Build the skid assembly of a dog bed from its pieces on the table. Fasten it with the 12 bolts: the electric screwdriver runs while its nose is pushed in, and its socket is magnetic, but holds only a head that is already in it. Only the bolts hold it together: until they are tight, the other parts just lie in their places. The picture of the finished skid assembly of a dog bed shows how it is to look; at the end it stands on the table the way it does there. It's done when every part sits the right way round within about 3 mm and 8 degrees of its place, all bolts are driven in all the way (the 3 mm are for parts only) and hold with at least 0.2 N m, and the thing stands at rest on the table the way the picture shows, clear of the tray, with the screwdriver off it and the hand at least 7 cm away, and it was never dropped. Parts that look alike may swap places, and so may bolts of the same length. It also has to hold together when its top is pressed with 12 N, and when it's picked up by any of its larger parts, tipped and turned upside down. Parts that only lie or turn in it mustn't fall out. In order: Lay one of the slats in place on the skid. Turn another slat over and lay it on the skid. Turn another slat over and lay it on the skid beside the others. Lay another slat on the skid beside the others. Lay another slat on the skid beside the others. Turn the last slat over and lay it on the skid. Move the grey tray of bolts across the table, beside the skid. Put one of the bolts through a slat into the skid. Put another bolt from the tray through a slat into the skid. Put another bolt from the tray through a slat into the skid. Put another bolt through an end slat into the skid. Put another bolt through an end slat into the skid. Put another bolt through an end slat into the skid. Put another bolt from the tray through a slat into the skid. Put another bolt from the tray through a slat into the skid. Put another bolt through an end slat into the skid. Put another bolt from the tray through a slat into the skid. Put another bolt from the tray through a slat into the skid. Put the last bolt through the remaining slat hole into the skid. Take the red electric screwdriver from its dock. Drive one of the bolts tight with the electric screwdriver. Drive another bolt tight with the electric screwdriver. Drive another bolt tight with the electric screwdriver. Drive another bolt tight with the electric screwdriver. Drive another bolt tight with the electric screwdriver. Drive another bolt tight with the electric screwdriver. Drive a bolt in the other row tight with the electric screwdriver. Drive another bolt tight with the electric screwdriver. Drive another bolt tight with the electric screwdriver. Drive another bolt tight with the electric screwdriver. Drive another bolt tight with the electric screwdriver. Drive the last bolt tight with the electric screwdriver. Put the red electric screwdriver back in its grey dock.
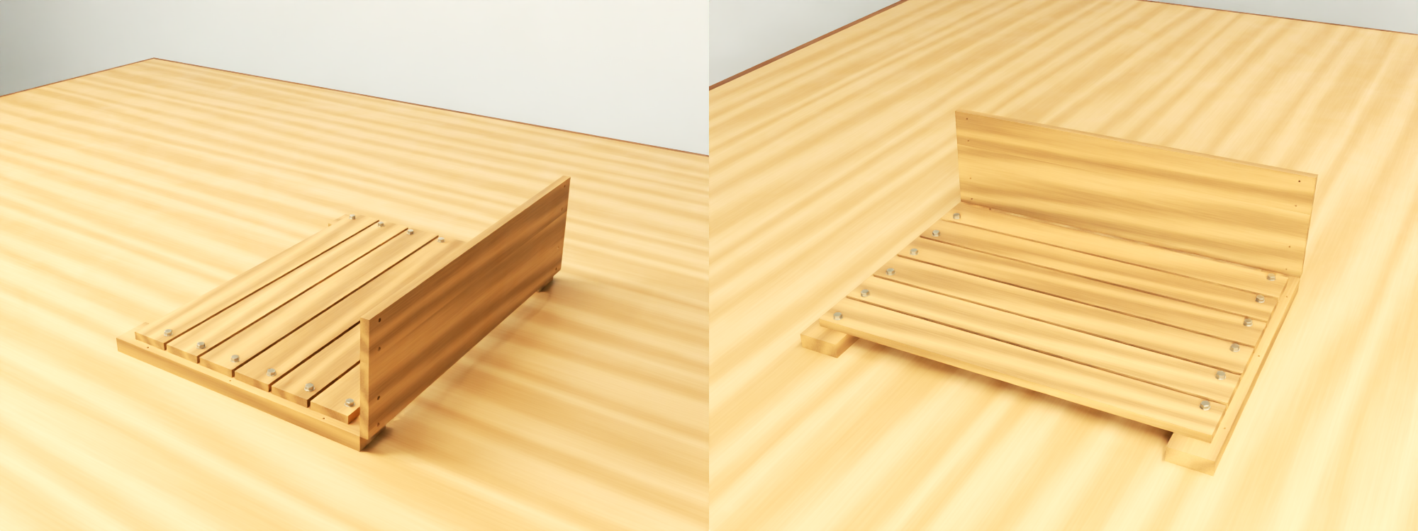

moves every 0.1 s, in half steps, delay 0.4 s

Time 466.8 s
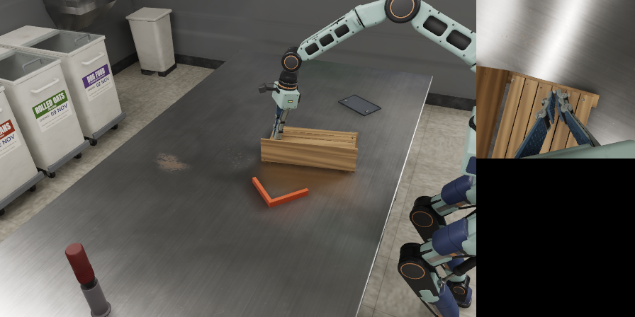C536 R524702564481598497475498597006e612591549

R498502499492500497500
R498502499494500494500
R499502497499500491500
R499502497503500491500
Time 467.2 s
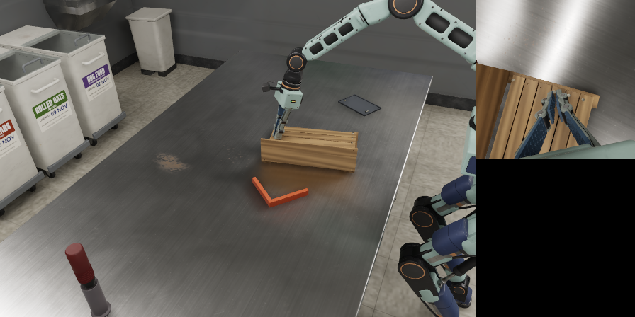C536 R524702564476597495475499597006e615590552

R501502498506500496500
R500504500505500504500
R500504500502500507500
hold
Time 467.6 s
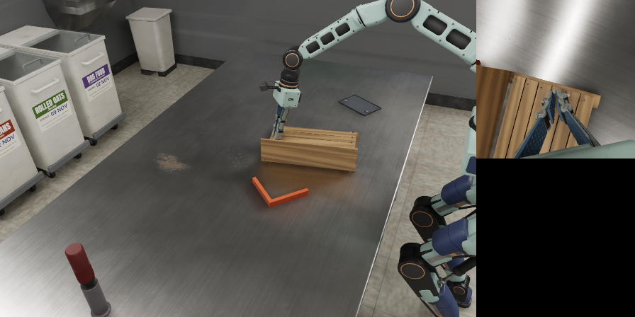C536 R524702565481598491476504597006e612593552

hold
hold
hold
hold
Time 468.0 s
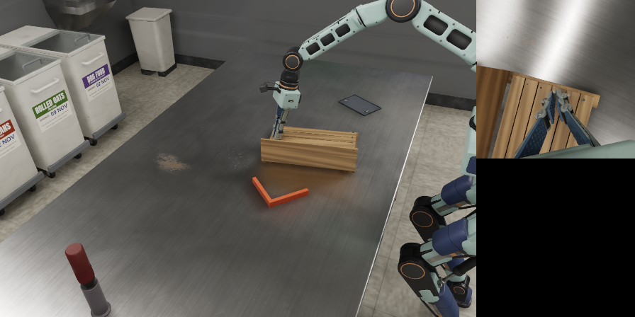C536 R524702564479598494475500597006e613591551

hold
Re493496489
hold
hold
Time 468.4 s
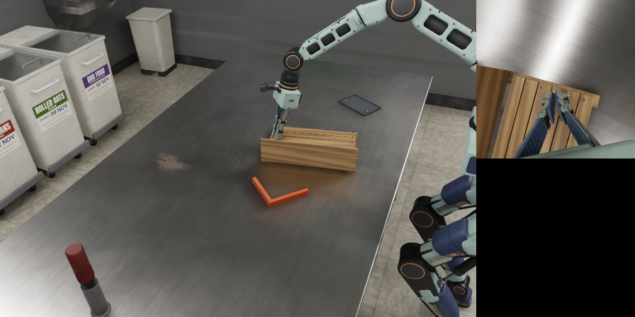C536 R524702564479598494475501597006e613592551

hold
hold
hold
R500504500500500500500
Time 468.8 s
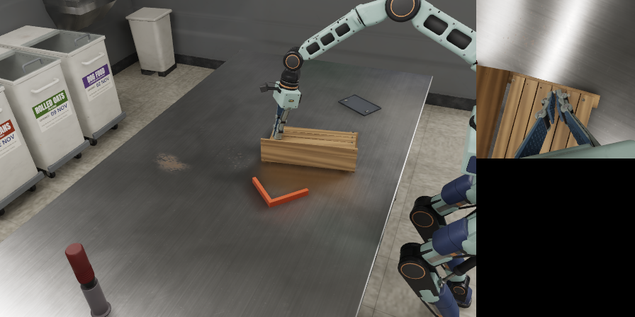C536 R524702564479598494475501597006e612591550

hold
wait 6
R500504500500500500515
R500504500500500500505
hold
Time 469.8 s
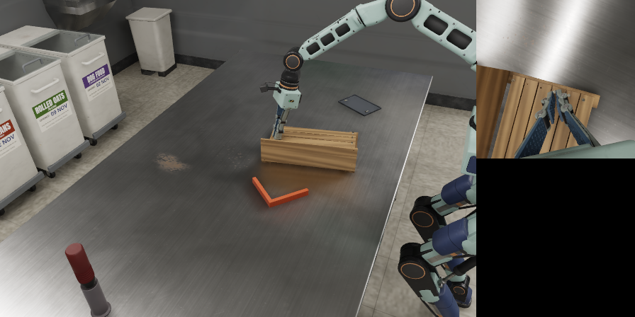C536 R524702564479598494475500597006e612591549

hold
R499502502
R502496501
R502490501
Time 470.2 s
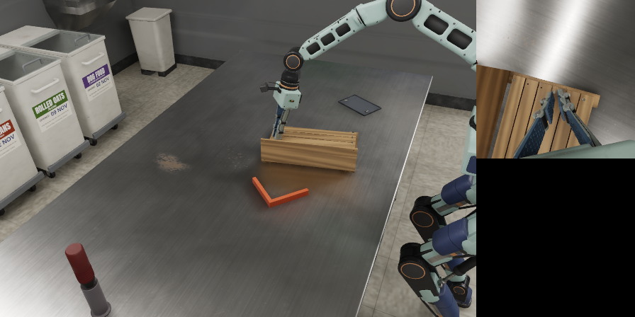C536 R524702564479598495475500597011e612590549

R503484503
R510480508501500496500
R531480515503496486500
R551480523506494477500
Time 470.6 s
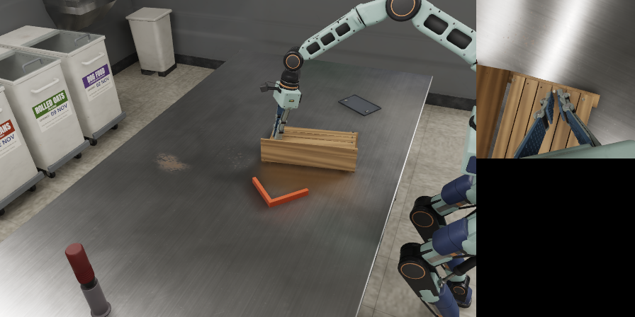C536 R524701564479598494475500597011e613590549

R568486531508494471500
R575492534509492467517
R578496537511492466500
R578498537512492464500
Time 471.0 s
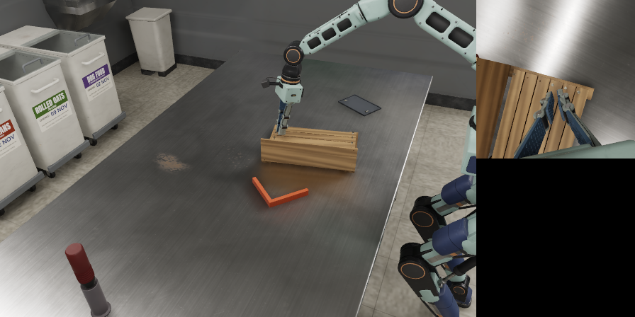C536 R530697568488599496473500596011e614587548

R580500537512492464500
R580504537512492464500
R581504536514492465500
R581504536514492465500
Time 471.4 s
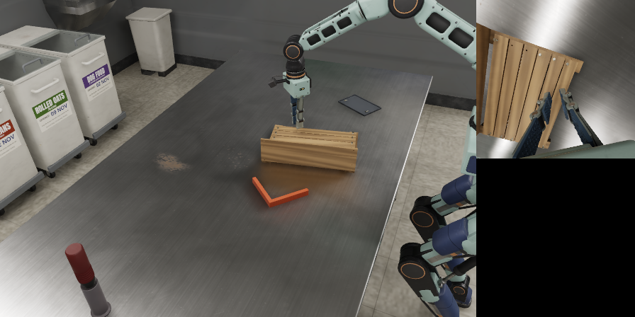C536 R547696575512599504468500595028e613587547

R581504536514492465500
R580506537516492465500
R580506537516490465500
R582504538516490465500
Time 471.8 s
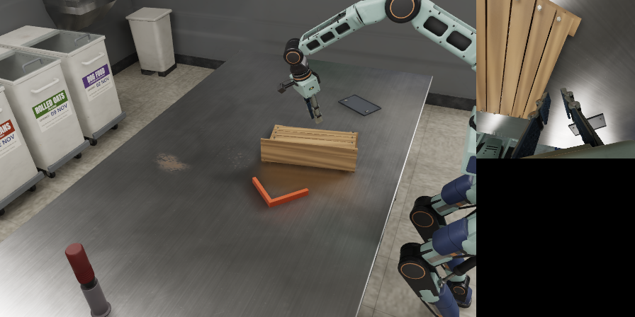C536 R562696582533593513463500593028e611589545

R580504537518492466500
R582506538518492466500
R580510537517492468500
R578510539517492468500
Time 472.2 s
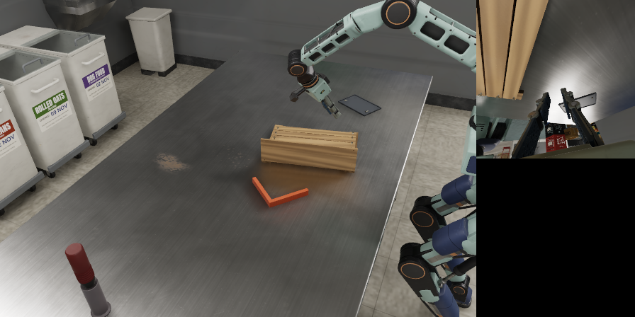C536 R579697590554580526457500590028e608591543

R573510535516492470500
R567512533516492472500
R558516530515494475500
R543518523512496483500
